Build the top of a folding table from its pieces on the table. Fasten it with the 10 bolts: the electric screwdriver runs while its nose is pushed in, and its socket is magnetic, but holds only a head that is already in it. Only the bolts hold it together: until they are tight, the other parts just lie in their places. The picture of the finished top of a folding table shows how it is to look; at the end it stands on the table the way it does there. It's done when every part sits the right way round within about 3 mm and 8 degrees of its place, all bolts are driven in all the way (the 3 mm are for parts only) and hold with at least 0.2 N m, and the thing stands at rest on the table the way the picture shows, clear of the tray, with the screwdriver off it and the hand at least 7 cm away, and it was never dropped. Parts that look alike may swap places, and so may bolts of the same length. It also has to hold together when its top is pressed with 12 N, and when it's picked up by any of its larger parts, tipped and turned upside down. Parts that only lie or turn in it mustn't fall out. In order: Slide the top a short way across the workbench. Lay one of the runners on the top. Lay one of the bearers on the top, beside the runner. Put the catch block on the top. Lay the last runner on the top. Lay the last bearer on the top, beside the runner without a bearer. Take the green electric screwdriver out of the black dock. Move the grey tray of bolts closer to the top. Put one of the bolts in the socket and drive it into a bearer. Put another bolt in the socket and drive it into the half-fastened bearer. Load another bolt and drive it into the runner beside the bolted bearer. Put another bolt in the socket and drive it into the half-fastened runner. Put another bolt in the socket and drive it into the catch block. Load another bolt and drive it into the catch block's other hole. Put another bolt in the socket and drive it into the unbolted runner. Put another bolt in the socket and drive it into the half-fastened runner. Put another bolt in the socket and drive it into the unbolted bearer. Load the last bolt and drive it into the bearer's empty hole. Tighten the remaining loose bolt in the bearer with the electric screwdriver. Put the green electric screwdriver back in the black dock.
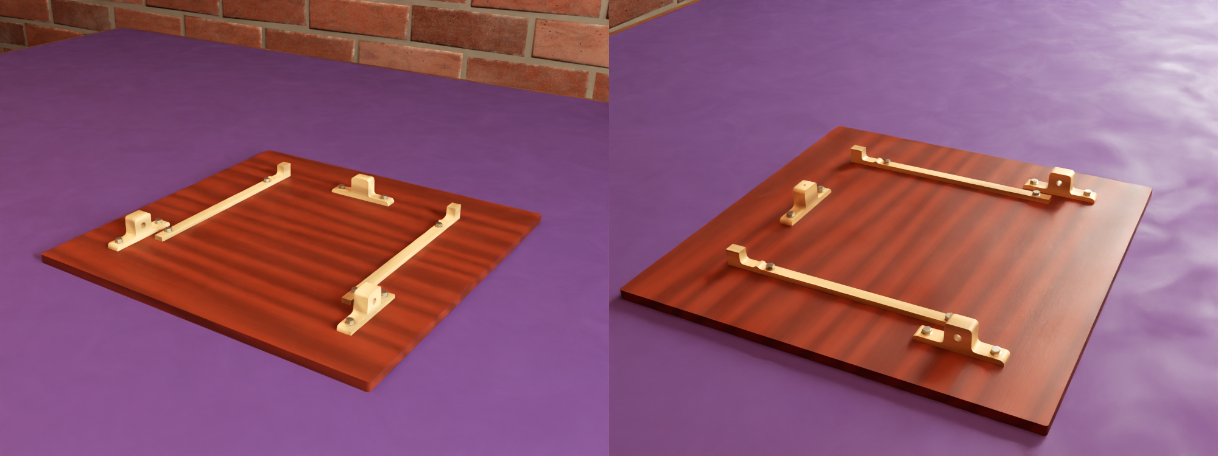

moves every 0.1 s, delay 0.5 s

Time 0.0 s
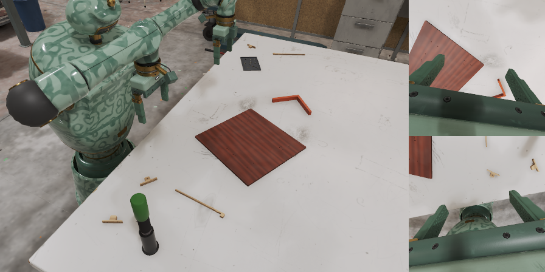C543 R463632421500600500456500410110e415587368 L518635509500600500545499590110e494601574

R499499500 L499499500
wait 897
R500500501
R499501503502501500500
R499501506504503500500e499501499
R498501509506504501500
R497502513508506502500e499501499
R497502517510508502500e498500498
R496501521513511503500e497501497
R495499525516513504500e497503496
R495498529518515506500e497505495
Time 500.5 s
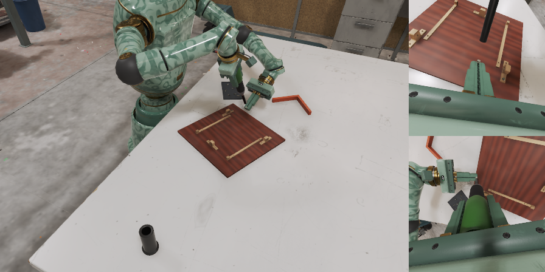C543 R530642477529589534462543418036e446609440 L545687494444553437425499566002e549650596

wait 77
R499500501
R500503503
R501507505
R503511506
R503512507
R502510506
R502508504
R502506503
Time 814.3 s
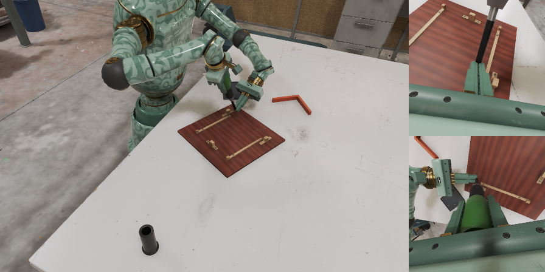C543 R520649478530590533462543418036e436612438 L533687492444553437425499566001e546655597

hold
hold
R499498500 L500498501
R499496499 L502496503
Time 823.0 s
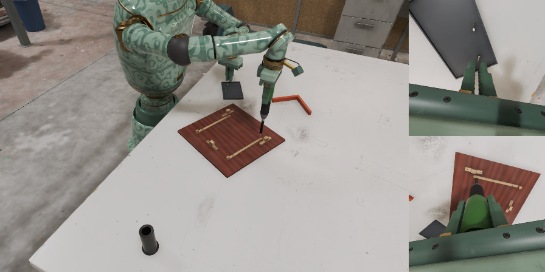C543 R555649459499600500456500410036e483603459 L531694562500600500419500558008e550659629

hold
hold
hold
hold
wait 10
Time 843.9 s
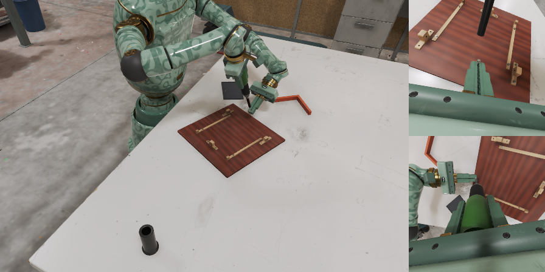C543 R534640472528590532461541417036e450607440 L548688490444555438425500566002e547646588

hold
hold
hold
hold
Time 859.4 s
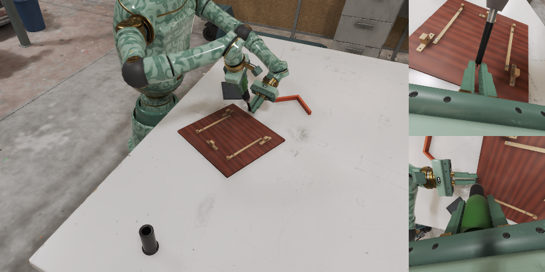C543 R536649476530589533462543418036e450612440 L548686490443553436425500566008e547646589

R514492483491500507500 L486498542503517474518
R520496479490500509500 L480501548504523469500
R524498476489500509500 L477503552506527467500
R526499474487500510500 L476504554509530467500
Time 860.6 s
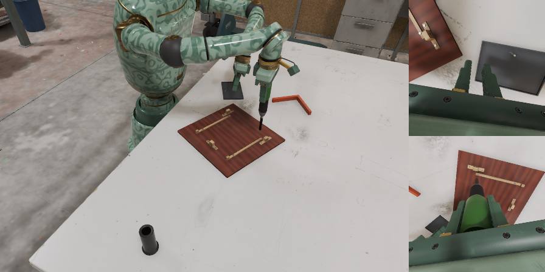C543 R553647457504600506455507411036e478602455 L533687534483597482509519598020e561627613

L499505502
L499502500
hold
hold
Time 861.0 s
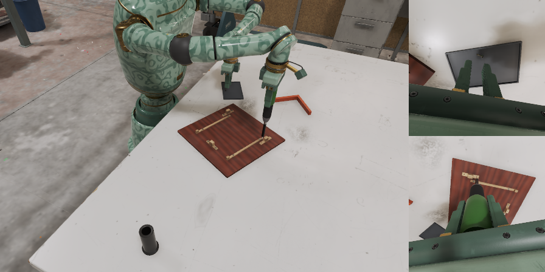C543 R556649454500600500455500411036e484603460 L528692546499600498537502593020e561622610

hold
hold
hold
hold
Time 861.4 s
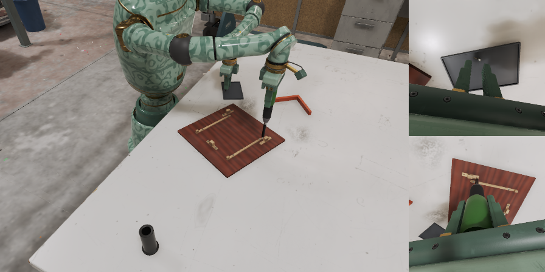C543 R556649454500600500455500411036e484603460 L528694547500600500539500592020e561623609

hold
hold
hold
hold
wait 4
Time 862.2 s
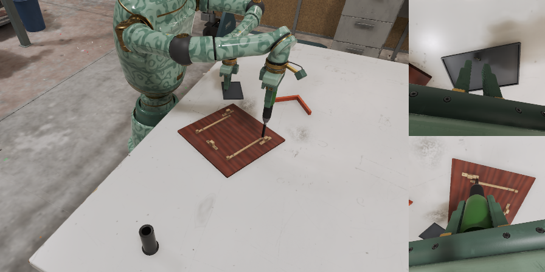C543 R556649453500600500455500411036e484603460 L528694547500600500539500592020e561623609

hold
hold
hold
hold
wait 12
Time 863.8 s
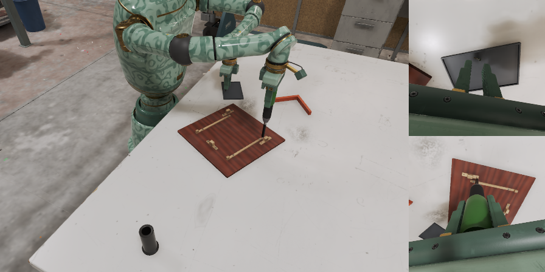C543 R556649453500600500455500411036e484603460 L528694547500600500539500592020e561623609

hold
hold
hold
hold
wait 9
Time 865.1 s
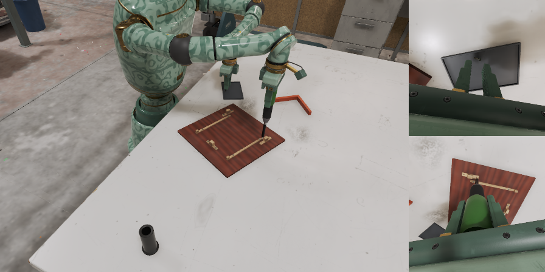C543 R556649453500600500455500411036e484603460 L528694547500600500539500592020e561623609

hold
hold
hold
hold
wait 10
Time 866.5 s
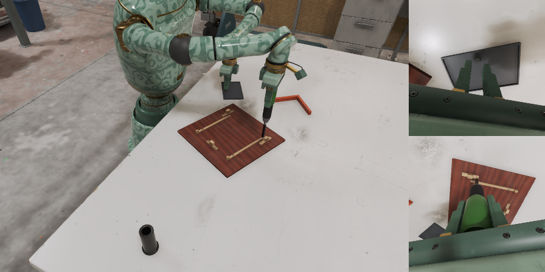C543 R556649453500600500455500411036e484603460 L528694547500600500539500592020e561623609

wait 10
R499499501 L499500501
R500502501 L499502501
R500506500 L499505500
R499508500 L500508500
R499508501 L499510500
R499505501 L499509500
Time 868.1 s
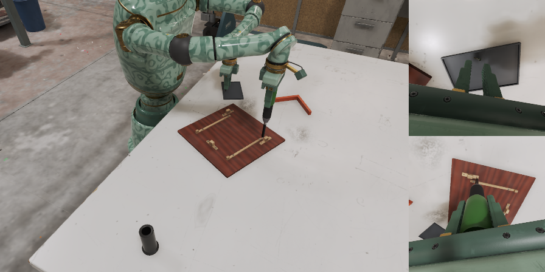C543 R556649453500600500455500411036e484603460 L528694547500600500539500592020e561623609

R499503501 L499506501
R499501500 L500504501
hold
R500499501 L499501500
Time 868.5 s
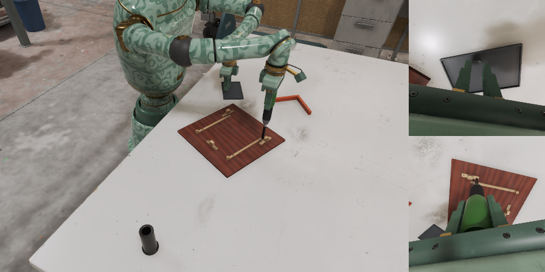C543 R556652453500600500455500411036e484605460 L528696547500600500539500592020e561625609

R500500501
R500500500
R499501499
hold
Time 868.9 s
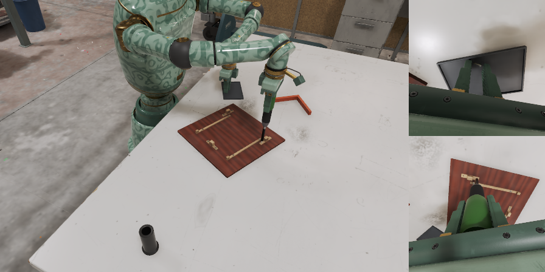C543 R556655454500600500455500411036e484606459 L528699547500600500539500592020e560627609

L499501501500500500480
hold
L500500500
hold
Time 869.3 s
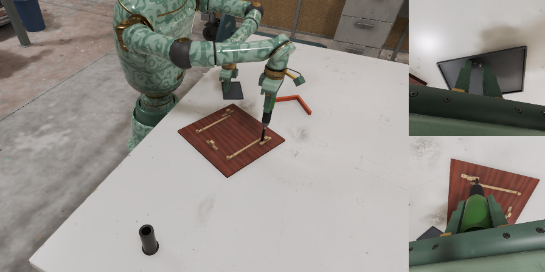C543 R556655454500600500455500411036e484606459 L528699547500600500539500592020e560627609

hold
hold
hold
hold
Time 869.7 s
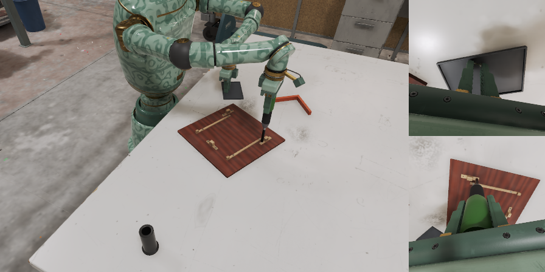C543 R556656453500600500455500411036e484607459 L528699547500600500539500592013e560627609

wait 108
L500496501
L503494501
L509495501
L514497502
L514500502
L510503501
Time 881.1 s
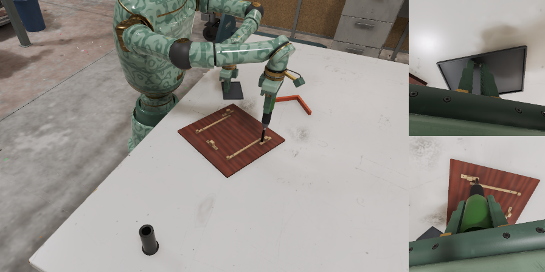C543 R556656453500600500455500411036e484607459 L528699547500600500539500592013e560627609

L504504501
L500503501
hold
L499500500500500500514
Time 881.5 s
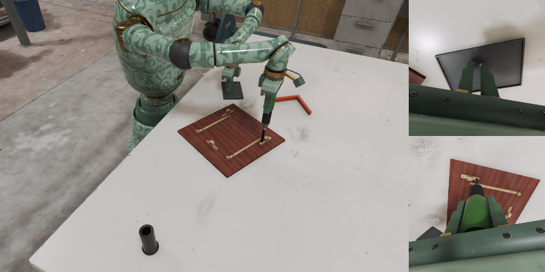C543 R556656453500600500455500411036e484607459 L531698547500600500539500592013e561625611

L500500500500500500507
hold
hold
L499499500
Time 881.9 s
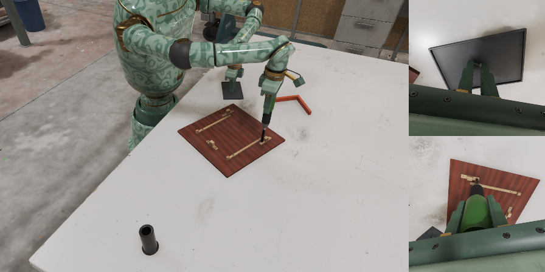C543 R556656453500600500455500411036e484607459 L534699547500600500539500592013e561627612

hold
hold
L499497501
L499495501500503500500
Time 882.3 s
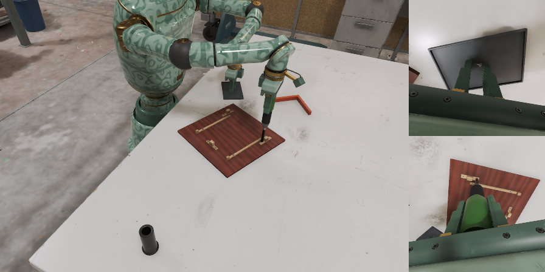C543 R556655453500600500455500411036e484607459 L534699547500600500539500592020e561627612

L499492500500510500500
L498492500500519500488
L498494500499531500500
L498496500499541500500
L498496499500545500500
L497496499500547499500
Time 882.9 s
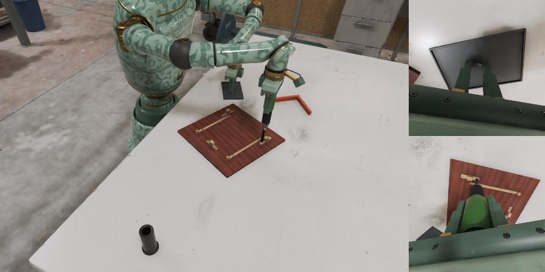C543 R556656453500600500455500411036e484607459 L534698547500600500540500591020e561626612

L497496499500547499500e498510500
L497497499500546500500
L497497499500544500500
L497498500499538500500
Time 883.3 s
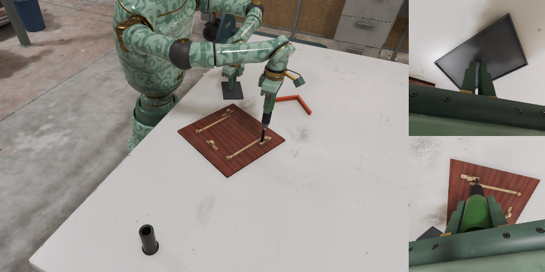C543 R556656453500600500455500411036e484607459 L533696547499600500575501567006e561627613

L498498500499527500500
L499498500500516500500
L499499500500507500500
hold
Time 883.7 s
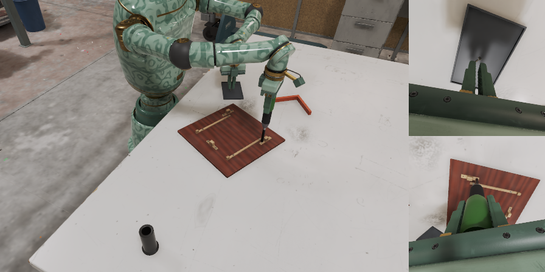C543 R556655453500600500455500411036e484606459 L533694546500600500600500503006e560630613

hold
hold
hold
hold
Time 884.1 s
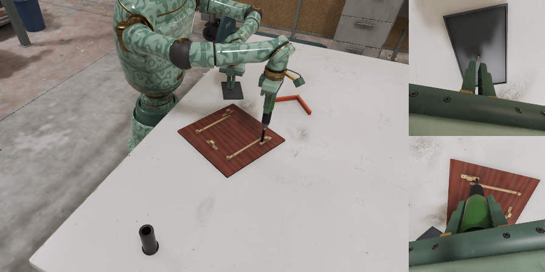C543 R556656453500600500455500411036e484606459 L532694546499600500593501462006e560632613

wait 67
L499501501500501499500
L499503501500502499500
L499507500500503500500
L499510500500504500500
L499509500
L499507501
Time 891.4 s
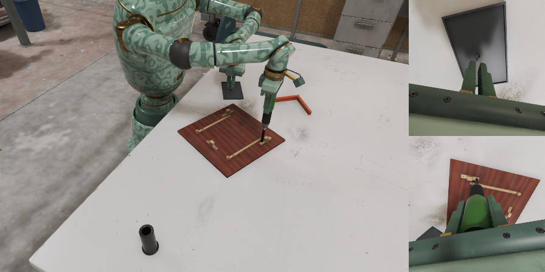C543 R556656453500600500455500411036e484606459 L532694546499600500592501461006e560632613

L499505501500501500500
L499503501
hold
L499500500500500500503
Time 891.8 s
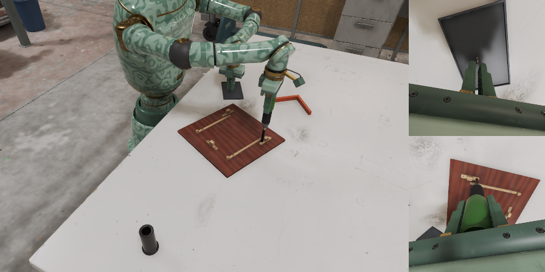C543 R556656453500600500455500411036e484606459 L532697546500600500590500457006e559634613

L499500500500500500503
L500500500
hold
hold
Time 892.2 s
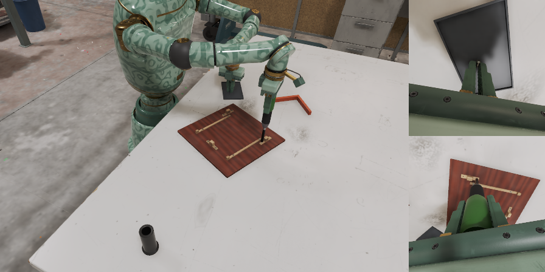C543 R556656453500600500455500411036e484606459 L532699546500600500590500455006e559636613

hold
L500500500500500500503
L500500500500500500503
L500500500500500500495
hold
L499500501
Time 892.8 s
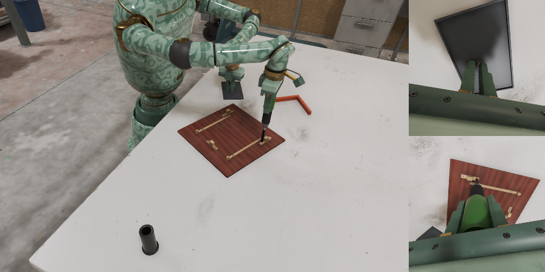C543 R556655453500600500455500411036e484606459 L532699546500600500589500455009e559636613

L499500501500500499495
hold
L499500500500500500500
hold
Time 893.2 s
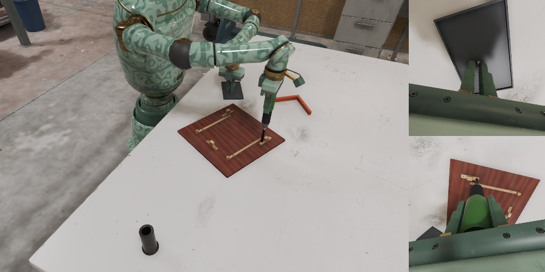C543 R556655453500600500455500411036e484606459 L532699546500600500590500455003e559636613

hold
hold
hold
hold
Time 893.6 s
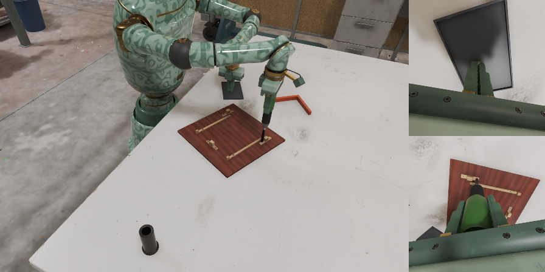C543 R556656453500600500455500411036e484606459 L532699546500600500590500455002e559636612

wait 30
L499499501
R500499501 L499496501500498500500
R500501501 L500490501500492500500
R499503501 L500485500500484500500
R499504500 L500480498499475501500
R499505500 L501478494498467502500e504483499
L504480488497459504500
R500503500 L506484482496454506500
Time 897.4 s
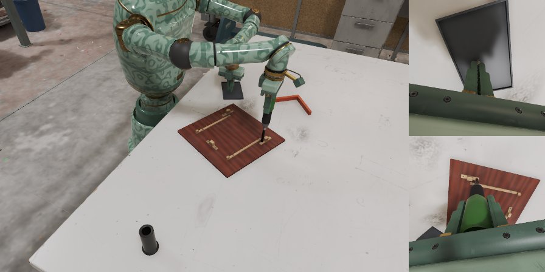C543 R556656453500600500455500411036e484607459 L532698546500600500591500458002e559636612

L508490475494452509500
L510495470492452511500
L511499466491452514500
L511500465492452516500e497514498
